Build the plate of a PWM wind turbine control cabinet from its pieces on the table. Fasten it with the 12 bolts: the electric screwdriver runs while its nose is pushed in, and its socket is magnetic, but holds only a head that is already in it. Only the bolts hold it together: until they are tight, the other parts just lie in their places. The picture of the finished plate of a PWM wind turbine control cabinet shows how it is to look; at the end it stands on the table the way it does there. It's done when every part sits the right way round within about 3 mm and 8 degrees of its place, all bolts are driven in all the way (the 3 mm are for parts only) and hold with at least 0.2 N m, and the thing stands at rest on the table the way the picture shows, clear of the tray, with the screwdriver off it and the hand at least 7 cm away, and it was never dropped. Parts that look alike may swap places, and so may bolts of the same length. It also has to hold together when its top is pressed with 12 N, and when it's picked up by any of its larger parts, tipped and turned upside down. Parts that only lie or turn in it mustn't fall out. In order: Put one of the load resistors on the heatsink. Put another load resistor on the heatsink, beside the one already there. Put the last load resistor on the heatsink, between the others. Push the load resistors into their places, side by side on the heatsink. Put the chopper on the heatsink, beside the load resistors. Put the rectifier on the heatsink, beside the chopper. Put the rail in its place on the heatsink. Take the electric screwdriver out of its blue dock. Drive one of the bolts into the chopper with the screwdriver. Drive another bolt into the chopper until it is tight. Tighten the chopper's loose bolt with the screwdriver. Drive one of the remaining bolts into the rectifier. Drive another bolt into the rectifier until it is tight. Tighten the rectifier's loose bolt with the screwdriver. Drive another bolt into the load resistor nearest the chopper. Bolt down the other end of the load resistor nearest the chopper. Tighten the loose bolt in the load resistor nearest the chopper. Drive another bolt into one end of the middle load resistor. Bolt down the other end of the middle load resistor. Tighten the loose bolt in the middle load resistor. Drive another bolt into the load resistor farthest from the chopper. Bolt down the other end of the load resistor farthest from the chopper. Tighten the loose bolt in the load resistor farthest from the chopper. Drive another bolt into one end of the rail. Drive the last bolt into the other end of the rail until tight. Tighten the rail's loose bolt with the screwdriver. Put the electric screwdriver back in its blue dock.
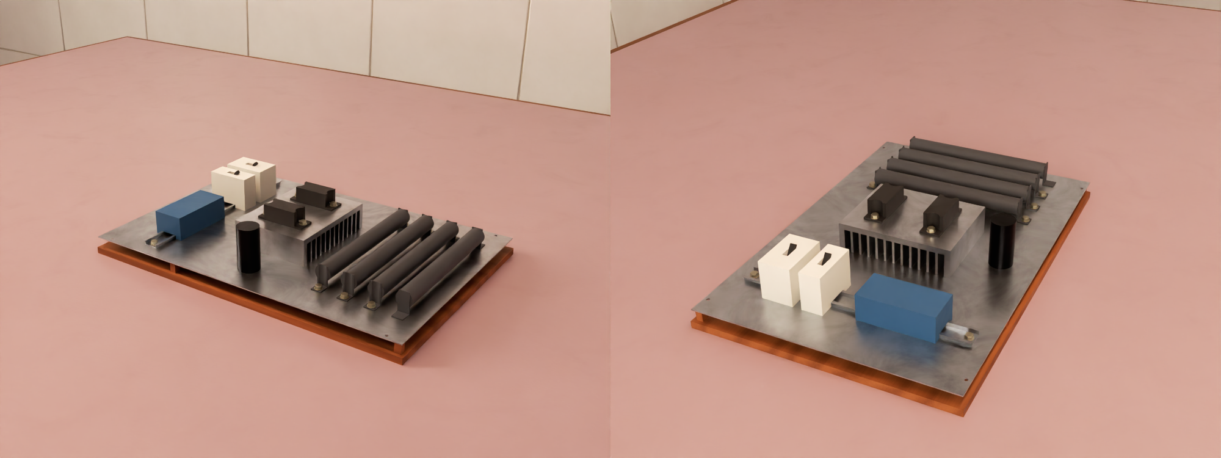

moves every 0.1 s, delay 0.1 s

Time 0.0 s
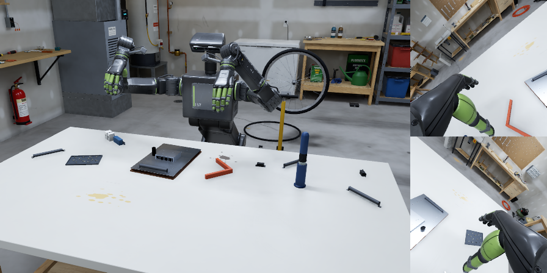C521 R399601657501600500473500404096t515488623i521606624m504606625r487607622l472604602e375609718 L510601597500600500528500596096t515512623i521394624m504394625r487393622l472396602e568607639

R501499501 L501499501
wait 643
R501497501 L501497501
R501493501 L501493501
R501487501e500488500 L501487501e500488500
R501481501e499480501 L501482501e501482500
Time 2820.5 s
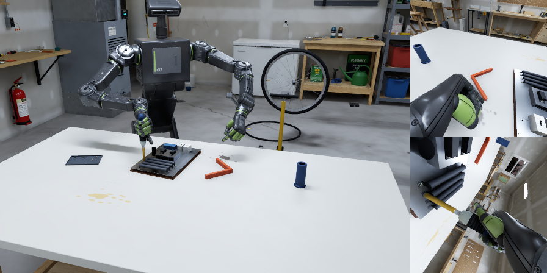C521 R421639607455527415589505455000t565596578i521530571m505529561r489528556l473537570e351614686 L519656640437577491473490596000t521456580i517453624m506456574r490460566l478462560e546594741

R500499502
R499499502
hold
hold
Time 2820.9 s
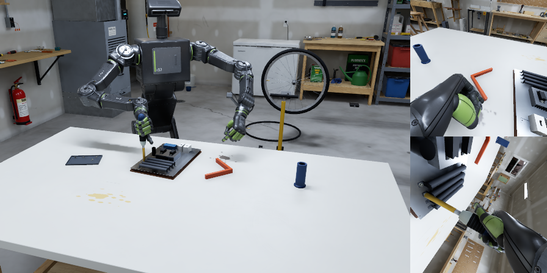C521 R421639607455527415589505455000t565597578i521530571m505529561r489528556l473537570e351614686 L519656640437577491473490596000t521456580i517453624m506456574r490460566l478462560e546594741

R499499501
hold
R500497500
R500498500
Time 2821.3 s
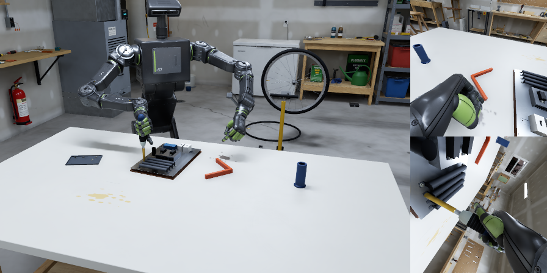C521 R420639607455527415589505455000t565597578i521530571m505529561r489528556l473537570e351614686 L519656640437577491473489596000t521456580i517453624m506456574r490460566l478462560e546594742

R500499500
R500500500
R499502500
R499503500
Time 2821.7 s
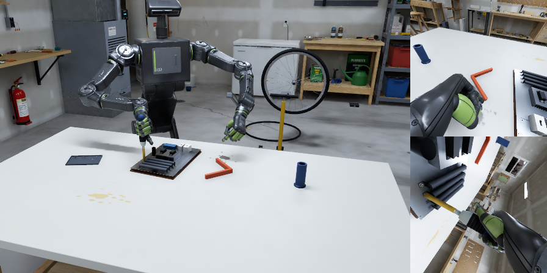C521 R421639607455527415589505455000t565596578i521530571m505529561r489528556l473537570e351615686 L519656640437577491473490596000t521456580i517453624m506456574r490460566l478462560e546594742

R499504500
R499504501
R499505501
R500505501
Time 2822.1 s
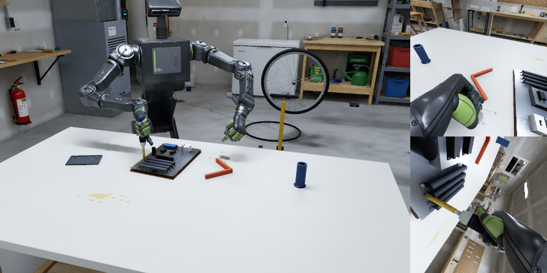C521 R420640607455527415589505455000t565597578i521530571m505529561r489528556l473537570e351615686 L519656640437577491473490596000t521456580i517453624m506456574r490460566l478462560e546594741

R500505501
hold
Rr500501497
hold
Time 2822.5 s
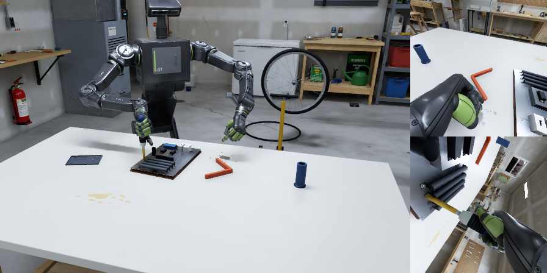C521 R421640607455528415589505455000t565596578i521530571m505529561r489528556l473537570e352615686 L519656640437577491473490596000t521456580i517453624m506456574r490460566l478462560e546594741

hold
hold
hold
hold
